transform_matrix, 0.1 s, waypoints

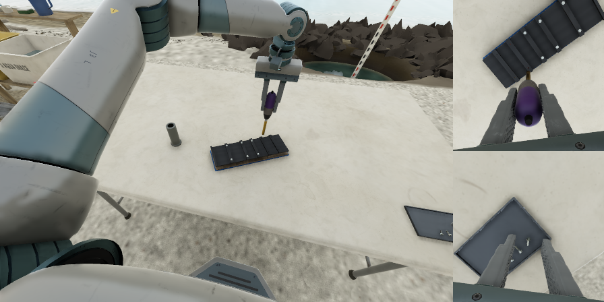R 438 -629 798, -1 1 -100, -74 -68 0, 42. L 681 -5 948, 3 0 -100, -1 100 0, 33. Base. Head 14 50. Camera 130 16 1334, 62 16 -77, 24 -97 0
right matrix: 0.677 -0.736 -0.007 0.438 -0.736 -0.677 0.006 -0.629 -0.009 0.001 -1.000 0.798; gripper: 0.042
left matrix: -1.000 -0.011 0.025 0.681 -0.011 1.000 0.002 -0.005 -0.025 0.001 -1.000 0.948; gripper: 0.033
base: 0.000 0.000 0.000
head: 0.245 0.873

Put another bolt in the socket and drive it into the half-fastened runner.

left matrix: -1.000 -0.011 0.025 0.680 -0.011 1.000 0.002 -0.005 -0.025 0.002 -1.000 0.949; gripper: 0.000
base: 0.000 0.001 -0.001
head: 0.242 0.874
